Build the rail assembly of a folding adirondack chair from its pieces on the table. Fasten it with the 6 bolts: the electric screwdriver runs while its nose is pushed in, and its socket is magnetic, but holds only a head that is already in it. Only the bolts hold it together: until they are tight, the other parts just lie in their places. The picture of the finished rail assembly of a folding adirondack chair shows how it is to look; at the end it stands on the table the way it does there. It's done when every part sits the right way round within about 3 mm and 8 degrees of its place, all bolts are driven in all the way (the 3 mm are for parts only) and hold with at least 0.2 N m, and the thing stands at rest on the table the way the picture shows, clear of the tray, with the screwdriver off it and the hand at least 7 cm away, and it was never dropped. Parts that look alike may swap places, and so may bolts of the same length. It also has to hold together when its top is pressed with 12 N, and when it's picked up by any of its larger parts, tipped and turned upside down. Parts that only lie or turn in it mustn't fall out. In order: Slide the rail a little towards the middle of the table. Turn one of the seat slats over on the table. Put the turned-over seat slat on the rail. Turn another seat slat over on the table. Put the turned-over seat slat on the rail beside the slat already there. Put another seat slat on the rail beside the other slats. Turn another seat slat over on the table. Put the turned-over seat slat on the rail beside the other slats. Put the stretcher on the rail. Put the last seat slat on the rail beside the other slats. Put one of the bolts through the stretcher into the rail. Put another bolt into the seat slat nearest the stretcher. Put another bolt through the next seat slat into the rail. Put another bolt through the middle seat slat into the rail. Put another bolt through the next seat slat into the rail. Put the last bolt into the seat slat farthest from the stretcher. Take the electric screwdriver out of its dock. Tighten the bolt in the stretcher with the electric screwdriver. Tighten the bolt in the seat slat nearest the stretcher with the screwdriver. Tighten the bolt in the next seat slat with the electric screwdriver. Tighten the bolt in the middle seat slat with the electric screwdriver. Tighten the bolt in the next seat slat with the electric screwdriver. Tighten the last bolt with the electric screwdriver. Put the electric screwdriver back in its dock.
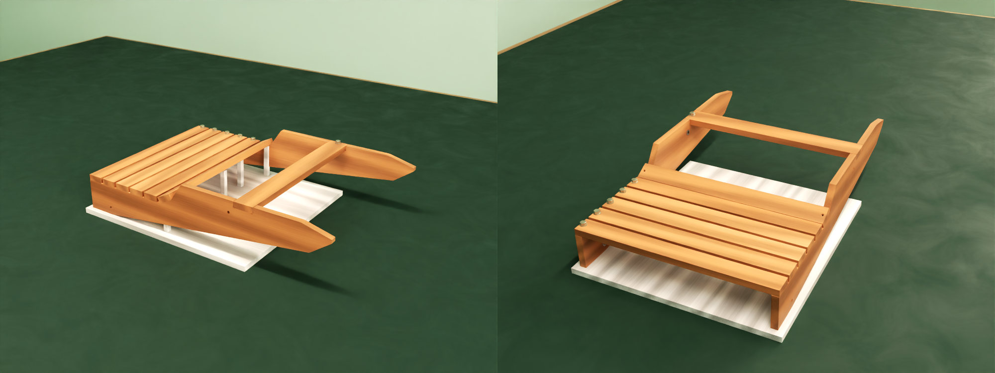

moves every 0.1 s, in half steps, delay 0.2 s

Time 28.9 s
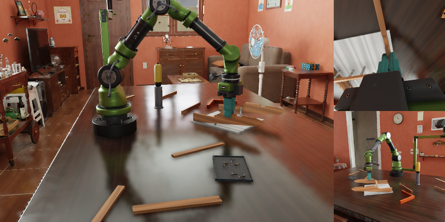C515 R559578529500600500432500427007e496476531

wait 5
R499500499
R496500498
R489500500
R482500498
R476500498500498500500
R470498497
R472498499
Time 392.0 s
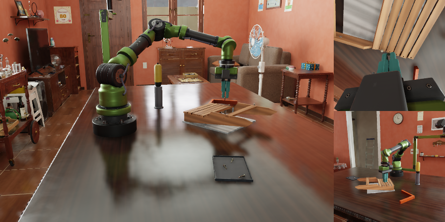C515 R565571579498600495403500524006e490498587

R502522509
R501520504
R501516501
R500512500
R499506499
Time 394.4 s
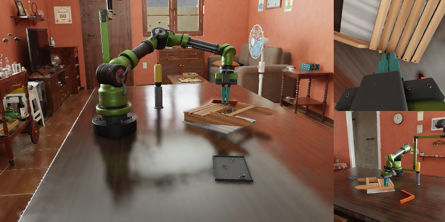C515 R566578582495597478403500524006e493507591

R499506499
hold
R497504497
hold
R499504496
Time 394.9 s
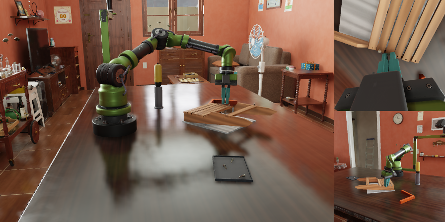C515 R566579582495597478403501524006e492507591

hold
R499502496
hold
R500502497
R500502497499500501514
R499502499499500501504
hold
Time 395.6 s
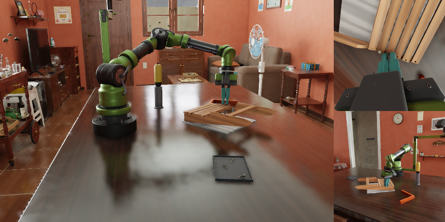C515 R566579582495598479403500524006e493507591

R499498499
R499492499
R500480500
R501472501
R501472501
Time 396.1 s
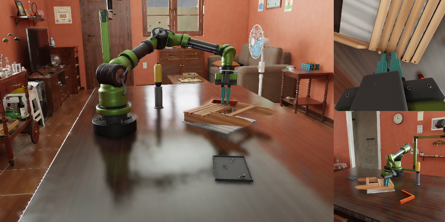C515 R566577581495597478403500524010e492506590

R500480500
hold
R500498500
hold
hold
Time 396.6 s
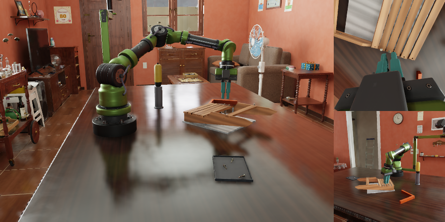C515 R566573581495597478403500524010e492504590

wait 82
R500492500
R501482499500502500526
R507472490499506499500
R515466484497508497500
R524468473495516494500
R533474462490524493500
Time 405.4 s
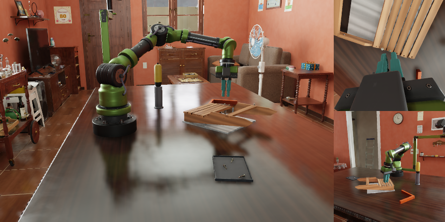C515 R567569580495597478404501527014e493502588

R539482453488528490500
R540490446489530488500
R539494442491530487500
R536496439489530485500
R535498438488530484500
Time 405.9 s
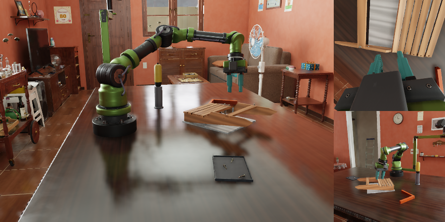C515 R576563568497595470413513548036e501505582

R531500436489530485500
R527500435489530485500
R525498433489530483500
R523498433489530483500
R520496433489530483500
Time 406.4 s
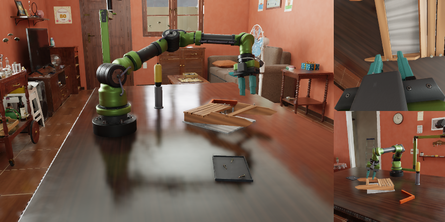C515 R585563551500592460433530568036e507510578

R518498431489530483500
R517498430491528481500
R513500431491528481500
R508504432491528481500
R504504431490528480500
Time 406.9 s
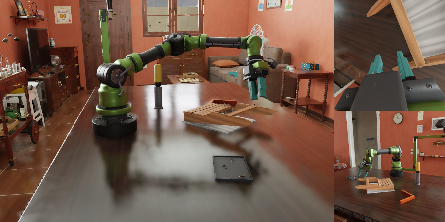C515 R590562532504588452461546580036e512513574

R500504429491528478500
R499504428491528478500
R497504429491526478500e507522499
R493504430492526477500
R487504433491526476500
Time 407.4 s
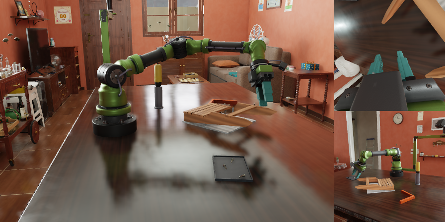C515 R590563513506582443493557582036e514518572

R483504431491526476500
R482504433492524477500
R479504433492524477500
R477504434491524476500
R476506435493524474500
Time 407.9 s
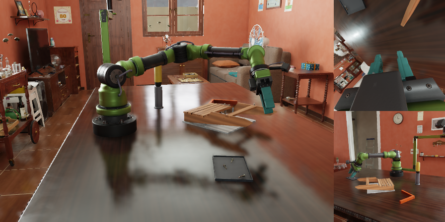C515 R586564494509576436525561575036e515522572

R471506437493524474500
R466506439493524474500
R460508442493522474500
R458508443493522471500
R458508446493522471500
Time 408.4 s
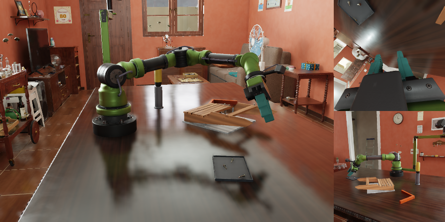C515 R578566477511569428555556562036e516527573

R457508447494520473500
R454508450494520473500
R451508453494520473500
R448508455494520470500
R448510458494520470500e500516500
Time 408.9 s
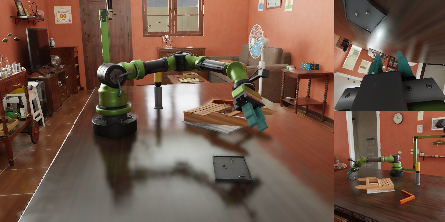C515 R566568463514561422579541546036e516531573

R449512460494518470500
R449514463494516470500
R446516465494516470500
R446522471497516473500e505498493
R450524475497514476500
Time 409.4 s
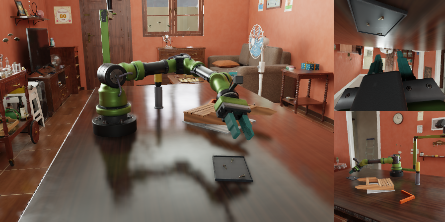C515 R552571452517552416594518530036e517532572

R461528481497510481500
R475530488498506489500
R489528494500502494500
R496520498
R500512500
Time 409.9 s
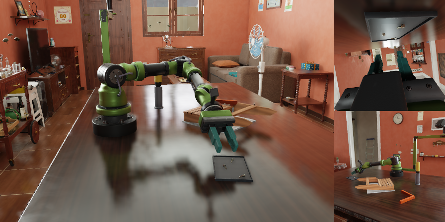C515 R542578446517547413598501520036e518538571

hold
hold
hold
hold
hold
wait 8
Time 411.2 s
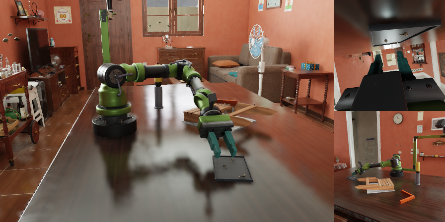C515 R542581446517547414598501520036e518539571

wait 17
R500502500500500500477
R500506500
R499512501
R499516501
R499520501499500499500
R499520501
R499518501
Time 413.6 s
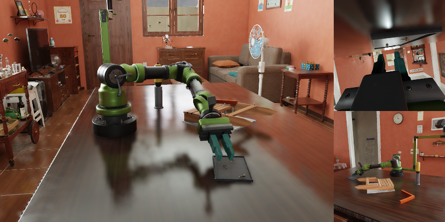C515 R541584446518547413598501520013e518542571

R500516500
R500512500
R500508500
hold
hold
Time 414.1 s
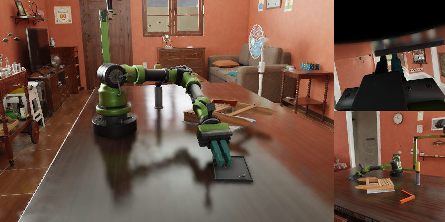C515 R541588446518547413598500520013e517545571

R500500500500500500487
hold
hold
hold
hold
hold
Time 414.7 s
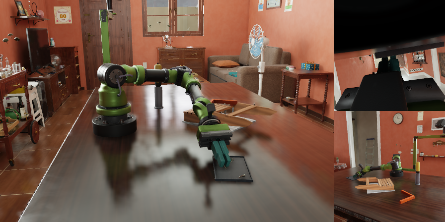C515 R541588447518547413598500520006e517546571

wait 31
R499496501
R499488501
R506476503500498503500
R515464508503496506500e503454500
R529460517505494512500e501428499
R546462526508490520500e499422499
R564466537509486524500
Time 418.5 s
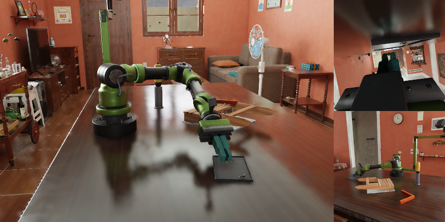C515 R543582448518548414597503522006e517536571

R572472548510486526500
R571478557510484529500
R566482559511482530500
R563486562513480529500
R561484566512480527500
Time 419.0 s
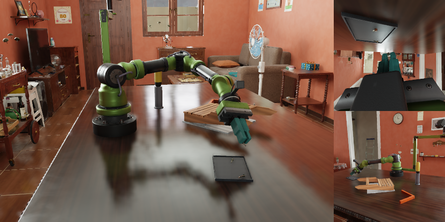C515 R561574460515560421590524536006e516529573

R557484570512480527500
R552486574513478526500
R546486577515478525500
R543488580513478523500
R539490581513476523500
